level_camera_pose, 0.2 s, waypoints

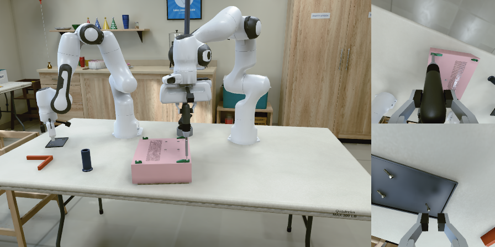R -761 569 1609, 4 100 0, 45 -1 -89, 14. L -2 297 1150, 1 100 -2, -98 1 -18, 32. Camera 617, 0 29 96, 100 1 0
R310642652504600500545499411014 L499574537501600498402501482032

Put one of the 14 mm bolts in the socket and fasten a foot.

R308643654501600500551500414013 L499574537501600497402501482000
